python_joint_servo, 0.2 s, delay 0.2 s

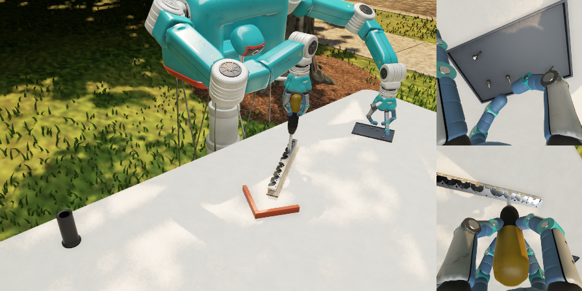R joints 70 20 -65 105 73 -100 9, 346 -7 189, 0 1 -100, 9 100 1, 26, tips 0 -19 123, 21 0 123, 0 21 123, -19 0 123. L joints 47 65 -71 86 -102 65 -102, 447 414 28, 0 0 -100, -70 -71 0, 13, tips 0 13 111, 95 0 110, 0 -13 111, -96 0 109. Torso joints 490. Base. Camera 1002 -911 734, -64 56 -53, 66 75 0
right.servo_j([1.218, 0.343, -1.136, 1.840, 1.270, -1.743, 0.163])
right.gripper.move(0.026)
right.move_thumb(0.000, -0.019, 0.123)
right.move_index(0.021, 0.000, 0.123)
right.move_middle(0.000, 0.021, 0.123)
right.move_ring(-0.019, 0.000, 0.123)
left.servo_j([0.827, 1.130, -1.234, 1.501, -1.789, 1.127, -1.788])
left.gripper.move(0.013)
left.move_thumb(0.000, 0.013, 0.111)
left.move_index(0.095, 0.000, 0.110)
left.move_middle(0.000, -0.013, 0.111)
left.move_ring(-0.096, 0.000, 0.109)
torso.move(0.490)
base.move(0.000, 0.000, 0.000)

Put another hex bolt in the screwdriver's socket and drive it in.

right.servo_j([1.231, 0.345, -1.129, 1.839, 1.288, -1.749, 0.122])
right.gripper.move(0.011)
right.move_thumb(-0.002, 0.005, 0.109)
right.move_index(-0.008, 0.000, 0.105)
right.move_middle(-0.007, -0.014, 0.099)
right.move_ring(0.015, 0.000, 0.100)
left.move_index(0.097, 0.000, 0.108)
